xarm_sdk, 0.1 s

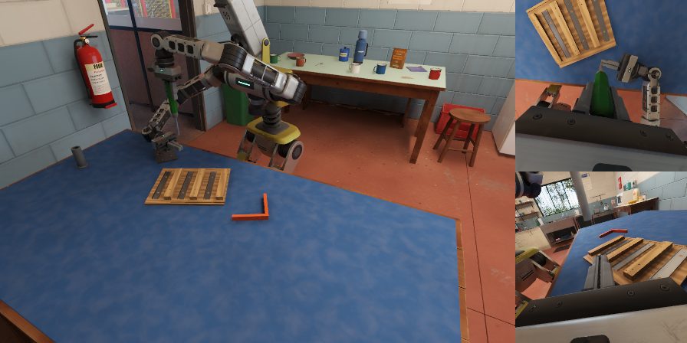R 408 -129 96, -17 98 -5, 99 17 -1, 2. L 405 -120 339, 0 1 -100, 18 -98 -1, 28. Base. Camera 977 959 734, -59 -60 -55, -71 70 -1
right.set_servo_cartesian([408.3, -129.4, 95.7, -173.6, -87.1, 93.3])
right.set_gripper_position(14)
left.set_servo_cartesian([405.4, -119.9, 338.5, -179.6, 0.0, 10.1])
left.set_gripper_position(214)
base.move(0.0, 0.0, 0.0)

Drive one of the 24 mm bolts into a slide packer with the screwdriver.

right.set_servo_cartesian([408.2, -129.4, 95.7, -174.3, -87.1, 94.0])
right.set_gripper_position(0)
left.set_servo_cartesian([405.4, -119.9, 330.5, -179.6, 0.0, 10.1])
left.set_gripper_position(0)
